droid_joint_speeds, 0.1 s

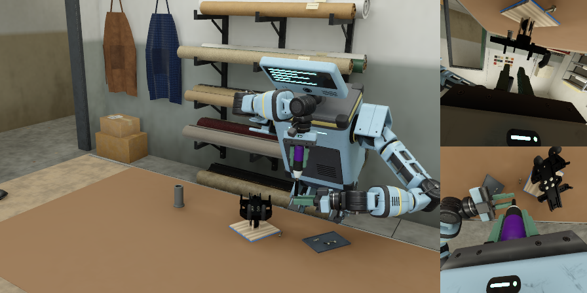R joints 140 -5 -87 68 -73 98 -120, 490 96 285, 2 1 -100, 26 -97 0, 34. L joints 66 53 -47 111 126 -39 -67, 489 105 141, 17 -97 -18, 99 17 0, 18. Torso joints 356. Base. Camera 1863 639 822, -80 -51 -31, -54 84 2

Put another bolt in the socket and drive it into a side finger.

[0.02, 0.08, 0.02, 0.07, 0.02, 0.03, 0.00, 1.00, 0.04, 0.29, 0.02, 0.04, 0.03, -0.19, 0.10, 0.88, -0.001, 0.000, 0.000, 0.00]
